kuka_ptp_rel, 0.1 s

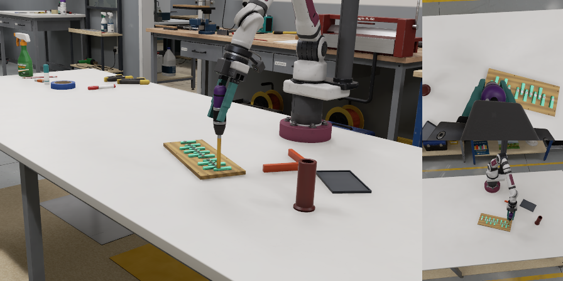R joints -16 32 95 -26 41 26, 494 103 920, 35 -6 -93, -17 -99 0, 33. Camera 1346 1030 1213, -64 -71 -27, -75 66 2

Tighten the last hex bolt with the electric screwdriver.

PTP_REL {A1 0.05, A2 -0.25, A3 -0.04, A4 0.04, A5 0.32, A6 -0.28}
GRIP(26.4)
